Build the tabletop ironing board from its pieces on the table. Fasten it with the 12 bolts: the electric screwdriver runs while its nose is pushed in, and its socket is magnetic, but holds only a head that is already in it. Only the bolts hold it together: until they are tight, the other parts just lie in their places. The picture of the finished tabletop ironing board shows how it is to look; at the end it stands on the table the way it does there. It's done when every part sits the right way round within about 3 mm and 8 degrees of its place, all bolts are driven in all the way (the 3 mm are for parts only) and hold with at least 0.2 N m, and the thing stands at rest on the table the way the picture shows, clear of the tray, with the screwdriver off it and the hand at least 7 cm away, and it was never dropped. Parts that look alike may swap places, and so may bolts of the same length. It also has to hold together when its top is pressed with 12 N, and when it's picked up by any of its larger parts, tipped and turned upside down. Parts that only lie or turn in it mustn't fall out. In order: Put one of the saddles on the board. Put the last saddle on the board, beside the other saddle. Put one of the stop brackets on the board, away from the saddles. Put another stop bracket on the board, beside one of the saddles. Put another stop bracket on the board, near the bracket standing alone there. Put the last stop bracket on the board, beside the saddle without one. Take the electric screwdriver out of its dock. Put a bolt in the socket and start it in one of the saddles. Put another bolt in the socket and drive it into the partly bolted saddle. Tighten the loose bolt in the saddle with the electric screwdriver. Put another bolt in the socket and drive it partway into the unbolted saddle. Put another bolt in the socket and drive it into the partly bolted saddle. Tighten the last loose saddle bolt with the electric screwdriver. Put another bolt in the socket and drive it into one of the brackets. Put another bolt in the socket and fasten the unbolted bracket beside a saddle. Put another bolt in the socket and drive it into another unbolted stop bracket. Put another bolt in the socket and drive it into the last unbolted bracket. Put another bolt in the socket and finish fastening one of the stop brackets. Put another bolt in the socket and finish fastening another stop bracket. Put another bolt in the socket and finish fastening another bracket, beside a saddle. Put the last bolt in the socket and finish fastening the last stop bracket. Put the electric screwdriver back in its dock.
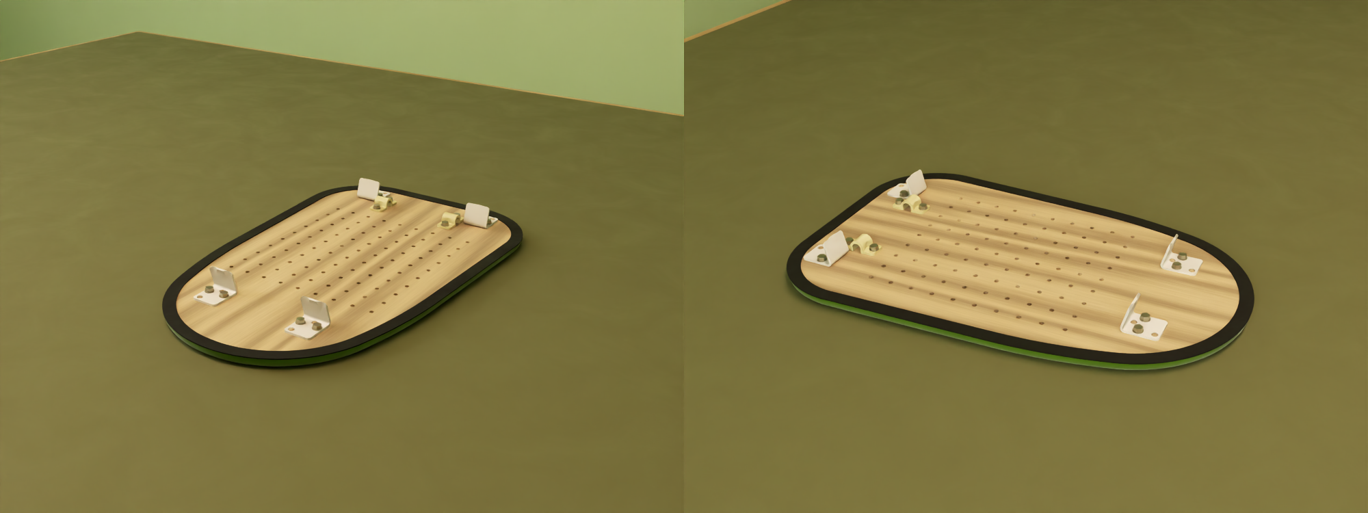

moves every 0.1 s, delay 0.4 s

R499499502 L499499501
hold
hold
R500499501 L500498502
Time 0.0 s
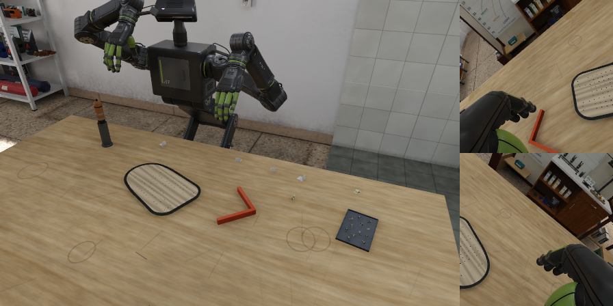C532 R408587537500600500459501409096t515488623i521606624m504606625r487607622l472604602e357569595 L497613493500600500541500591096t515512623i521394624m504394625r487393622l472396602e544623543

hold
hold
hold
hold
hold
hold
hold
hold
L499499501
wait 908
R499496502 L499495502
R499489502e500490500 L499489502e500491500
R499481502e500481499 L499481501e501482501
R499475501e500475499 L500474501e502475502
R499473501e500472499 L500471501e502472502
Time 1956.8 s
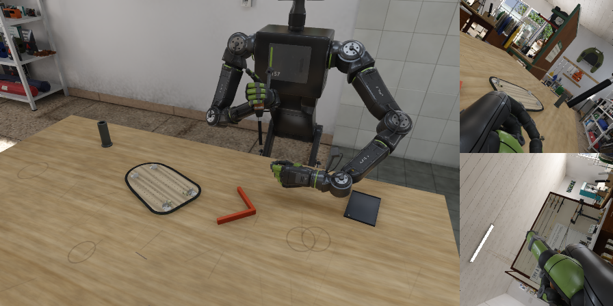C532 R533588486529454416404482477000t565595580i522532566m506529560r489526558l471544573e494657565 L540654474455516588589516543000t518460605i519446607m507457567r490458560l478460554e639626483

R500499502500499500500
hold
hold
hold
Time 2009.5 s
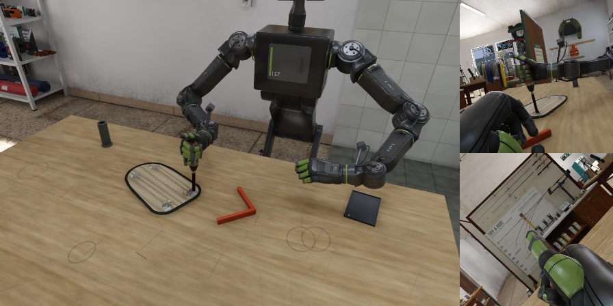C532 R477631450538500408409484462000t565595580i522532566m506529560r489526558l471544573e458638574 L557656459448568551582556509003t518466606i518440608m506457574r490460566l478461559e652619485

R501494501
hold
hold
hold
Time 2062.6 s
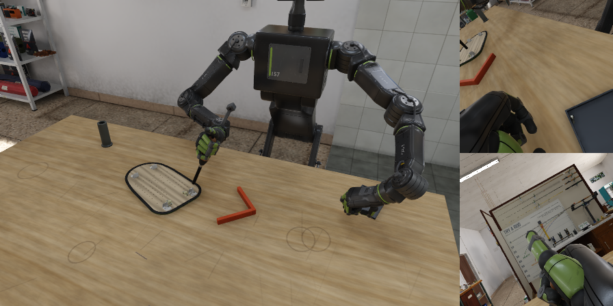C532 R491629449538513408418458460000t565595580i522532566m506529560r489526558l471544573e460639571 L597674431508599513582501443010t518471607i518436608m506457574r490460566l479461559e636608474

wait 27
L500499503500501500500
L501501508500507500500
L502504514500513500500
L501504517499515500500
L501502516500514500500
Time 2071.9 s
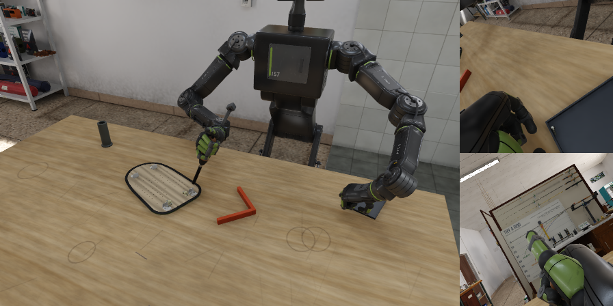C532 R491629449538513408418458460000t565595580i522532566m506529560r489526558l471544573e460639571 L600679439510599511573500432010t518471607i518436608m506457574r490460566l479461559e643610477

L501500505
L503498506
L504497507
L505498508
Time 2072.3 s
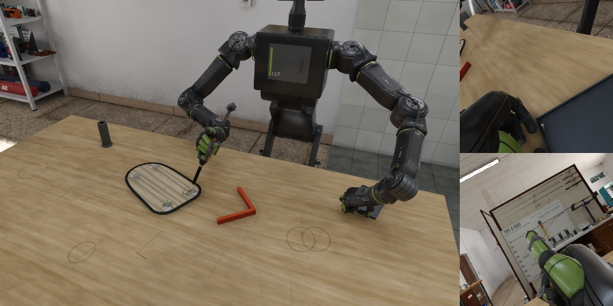C532 R491629449538513408418458460000t565595580i522532566m506529560r489526558l471544573e460639571 L601683440509599512575501434010t518471607i518436608m506457574r490460566l479461559e643611478

L507499508
L508499508t503499499
L508500507
L509501506t501500500i500501500
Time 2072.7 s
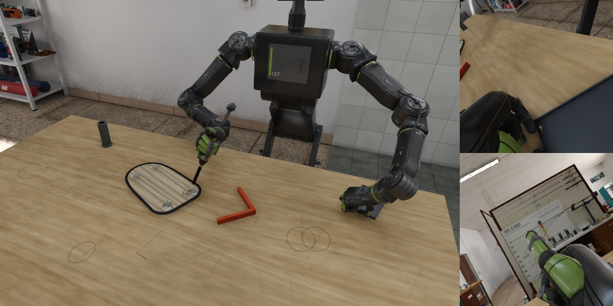C532 R491629449538513408418458460000t565595580i522532566m506529560r489526558l471544573e460639571 L602682442509599511575500434010t516471607i518435608m506457574r490460566l479461559e646611479

L510501504t499500501
L511501503t499500500
L511500502i500503499
L508494501i501504498
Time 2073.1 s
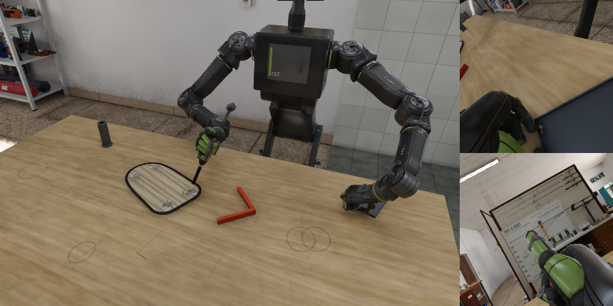C532 R491629449538513408418458461000t565595580i522532566m506529560r489526558l471544573e460639571 L603682443509599511576501434010t518470606i517434608m506457574r490460566l479461559e649610480

L503486500i501505498
L497483496
L493484492i500500501
L494490494
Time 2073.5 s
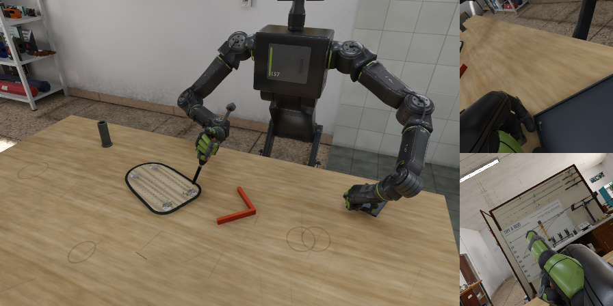C532 R491629449538513408418458460000t565595580i522532566m506529560r489526558l471544573e460639571 L606682443509599511576501435010t518470606i517433609m506457574r490460566l479461559e650610480

L497496498
Li500499500
hold
hold
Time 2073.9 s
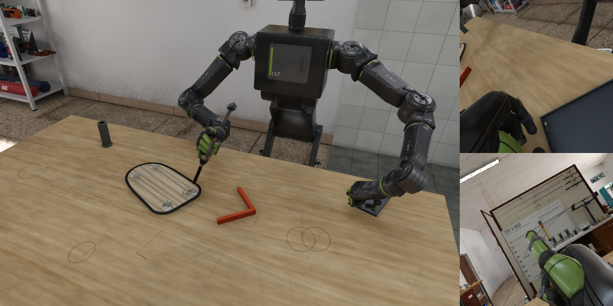C532 R491629449538513408418458460000t565595580i522532566m506529560r489526558l471544573e460639570 L605676441509599512575501434008t517470606i518437608m506457574r490460566l479461559e649608479

hold
L499498501
hold
hold
hold
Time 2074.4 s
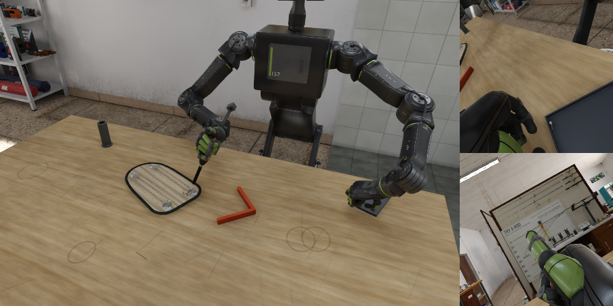C532 R491629449538513408418458460000t565595580i522532566m506529560r489526558l471544573e460639570 L605676440509599512575500434009t517470606i518435608m506457574r490460566l479461559e648608479

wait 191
L500499501500499500500
L500499503500493500500
L500499505499483500500
L500500508499475500500
L501500511500469500500
L501500511500466500500e534490523
L500500511500465501500
L500500510500466501500
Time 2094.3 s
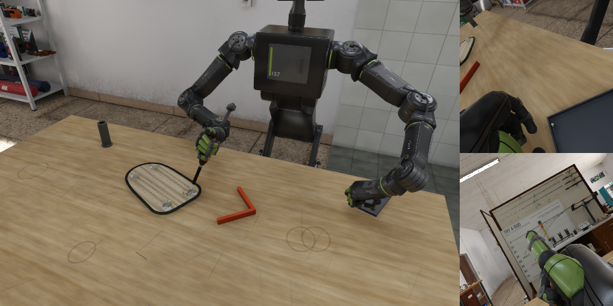C532 R491629449538513408418458460000t565595580i522532566m506529560r489526558l471544573e460639570 L605676441508599512585500448009t517470606i518435608m506457574r490460566l479461559e656607483

L501500510500466500500
L501501510499467500500
L501502510499468500500
L500504507500478501500
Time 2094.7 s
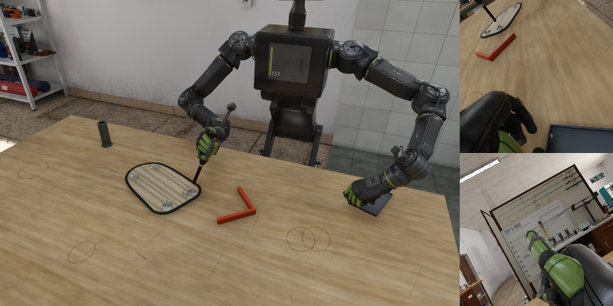C532 R491629449538513408418458460000t565595580i522532566m506529560r489526558l471544573e460639571 L605677446501599515600500495009t517470606i518435608m506457574r490460566l479461559e670603492

L499506504500490501500
L499505501
hold
L500499501
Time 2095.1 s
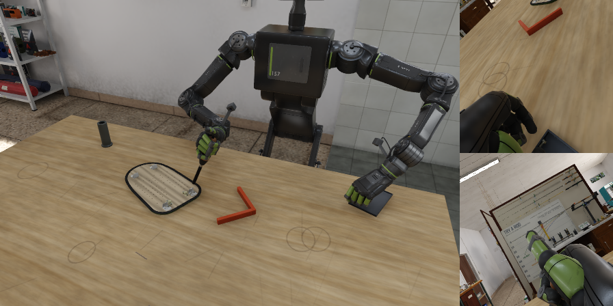C532 R491629449538513408418458460000t565595580i522532566m506529560r489526558l471544573e460639570 L605678449495599513591500541009t517470606i518435608m506457574r490460566l479461559e677598500

hold
hold
hold
hold
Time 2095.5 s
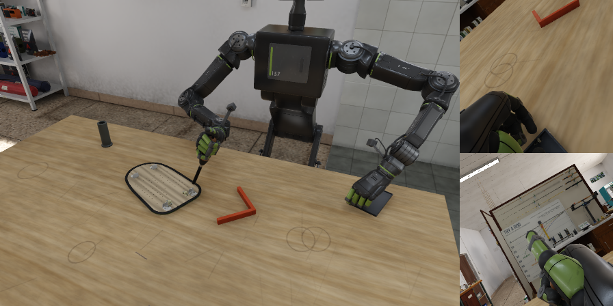C532 R491629449538513408418458460000t565595580i522532566m506529560r489526558l471544573e460639570 L605680449493599513589500545009t517470606i518435608m506457574r490460566l479461559e677598500

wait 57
L500499501500499500500
L501501501500497500500
L501503501500497500500
L501503501
L500503501
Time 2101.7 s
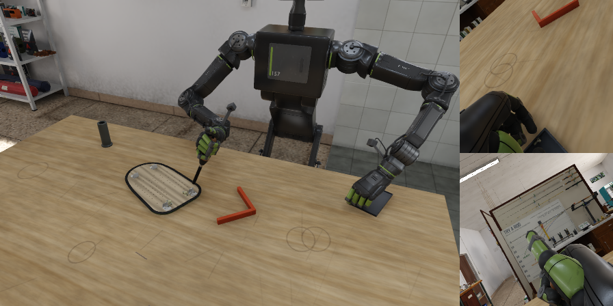C532 R491629449538513408418458460000t565595580i522532566m506529560r489526558l471544573e460639570 L605680449493599513589500545009t517470606i518435608m506457574r490460566l479461559e677598500

L499502501
L499501502
hold
hold
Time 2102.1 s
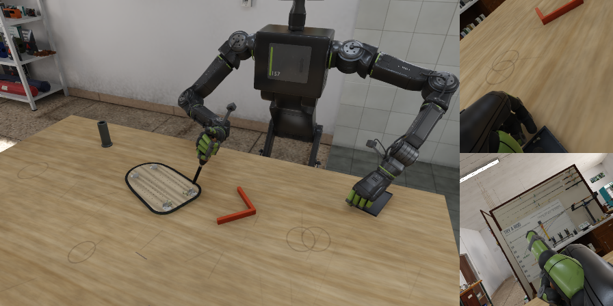C532 R491629449538513408418458460000t565595580i522532566m506529560r489526558l471544573e460639570 L606682449493599513588500548009t517470606i518435608m506457574r490460566l479461559e677599500

Li499499500
hold
Li499499501
hold
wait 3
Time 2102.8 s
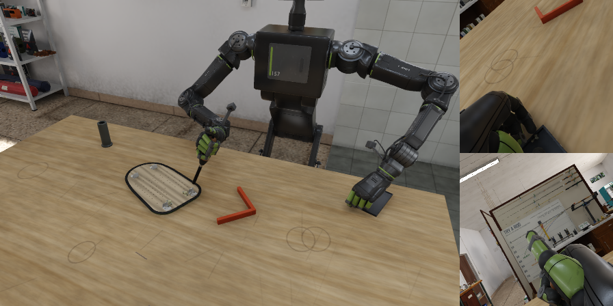C532 R491629449538513408418458460000t565595580i522532566m506529560r489526558l471544573e460639570 L606682449493599513588500548009t517470606i518436608m506457574r490460566l479461559e677599500

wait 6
Li499499502
hold
hold
L500500501
hold
hold
hold
L501500501
L502500502
L503500502500505499500
L503501502500511499500
L503501501500514500500i500499500
L503500502500516500500
L503500502500516500500i500501500
L502500500500516500500
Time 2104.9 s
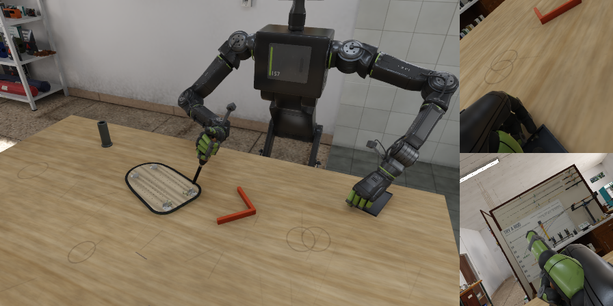C532 R491629449538513408418458460000t565595580i522532566m506529560r489526558l471544573e460639570 L606682450494599513590500543009t517470606i517435608m506457574r490460566l479461559e677599500

L502500499500516500500
L501499499500516500500
L502500499500516500500
L502500499500516500500
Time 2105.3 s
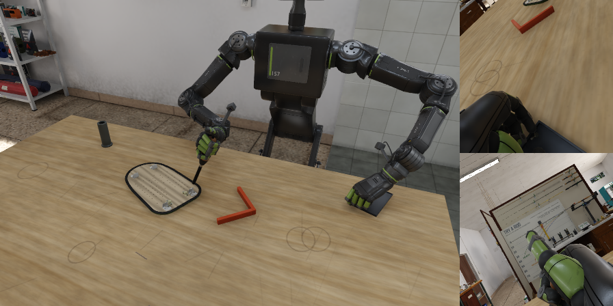C532 R491629449538513408418458460000t565595580i522532566m506529560r489526558l471544573e460639570 L608682450496599514598500522010t517470606i517434608m506457574r490460566l479461559e675602497

L502500499500515499500
L502500499499515499500i500501500
L501499498499516500500
L501498498500516500500
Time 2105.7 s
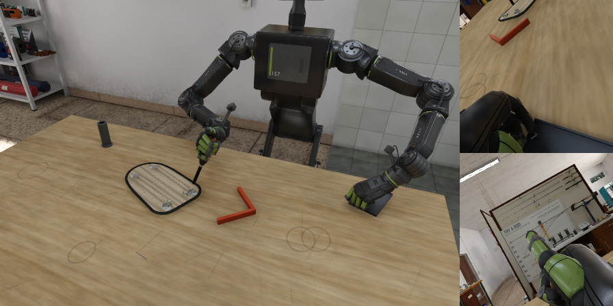C532 R491629449538513408418458460000t565595580i522532566m506529560r489526558l471544573e460639570 L609682449499599515600501498010t517470606i517435608m506457574r490460566l479461559e670605494

L501498498500515500500
L501499498500515500500
L501499498500516499500
L501498499500515499500
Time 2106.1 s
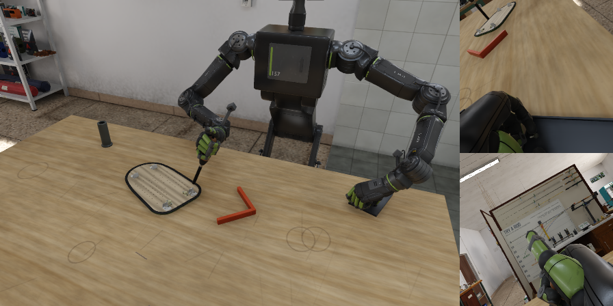C532 R491629449538513408418458460000t565595580i522532566m506529560r489526558l471544573e460639570 L610683448503599514597501475009t517470606i517435608m506457574r490460566l479461559e665607490

L500498500500509500500
hold
L500495502500501500500
L499490502500502500500t500499500
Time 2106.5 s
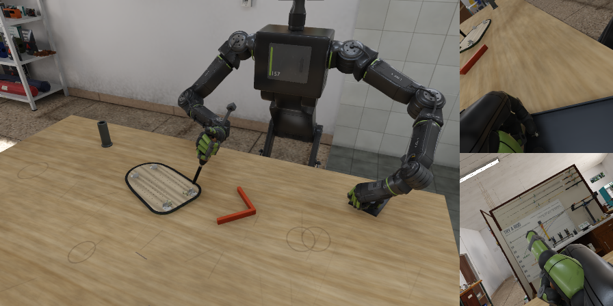C532 R491629449538513408418458460000t565595580i522532566m506529560r489526558l471544573e460639571 L610683447507599513589500454009t517470606i517436608m506457574r490460566l479461559e660609486

L494488500499509499500t500498500i500503499r500500499
L489489498499518499500t500495498i501506497m500500497r500500497l500499498
L487491497500523500500t501490496i502510495l501500497
L489494498501522500500t501487494i502512494m500500497r500500497l501499497
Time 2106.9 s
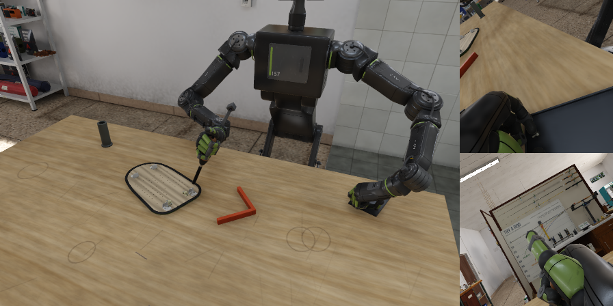C532 R491629449538513408418458460000t565595580i522532566m506529560r489526558l471544573e460639571 L611681447507599513586501448009t517470606i517436608m506457574r490460566l479461559e659608485

L493496500500514500500t501490496i501509496m500500497r500500497l501499497
L498498501500506500500t501495499i501504500m500500497r500500497
Lt499507503i498493505m500499503r500500502l500500503
L500499501t499507504l499500503
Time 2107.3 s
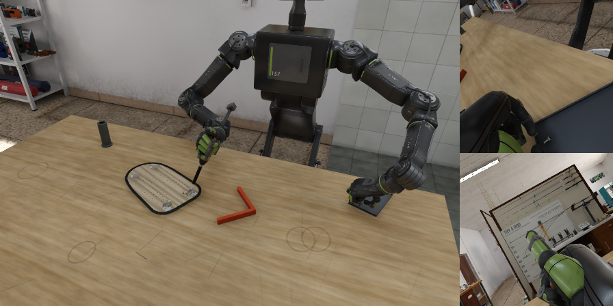C532 R491629449538513408418458460000t565595580i522532566m506529560r489526558l471544573e460639571 L606678446510599510569501428000t518463603i519443604m506457571r490460564l479461557e650608480

hold
Lt500503502m500500502r500500502l500500502
hold
hold
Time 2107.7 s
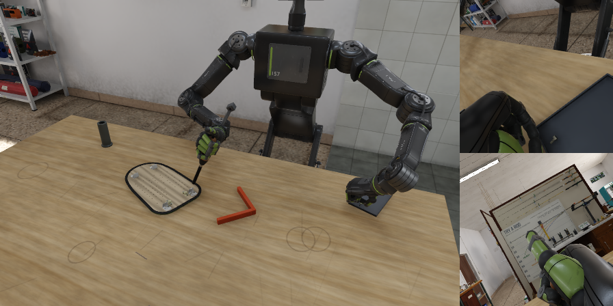C532 R491629449538513408418458460000t565595580i522532566m506529560r489526558l471544573e460639571 L606677445511599510562501422000t518462604i519444606m507457571r491460563l479460557e649608479

Ll500501500
Ll500501500
hold
hold
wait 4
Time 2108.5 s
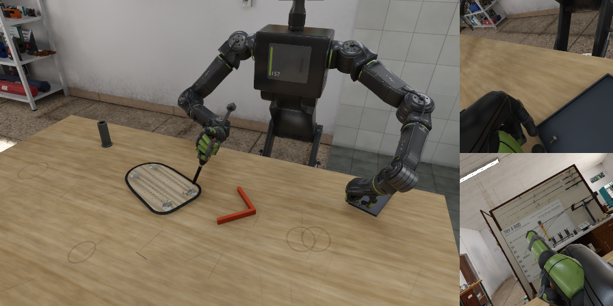C532 R491629449538513408418458460000t565595580i522532566m506529560r489526558l471544573e460639571 L606677445511599510563501422003t518466607i518440608m507456574r491460565l478461559e649608479

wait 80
L501500502499495500500
L504503504499484500500e515497507
L507505505500475500500
L508506506500472500500
L506505505500476500500
L503504503500487500500
L500503502
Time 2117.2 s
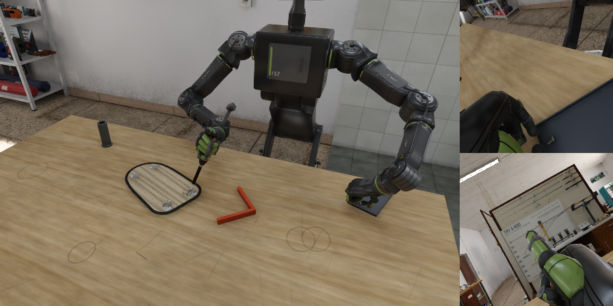C532 R491629449538513408418458460000t565595580i522532566m506529560r489526558l471544573e460639571 L607679446509599511577500437003t518466607i518440608m507456574r491460565l478461559e655607482

L499503502
L500503502
L500503501
L500502501
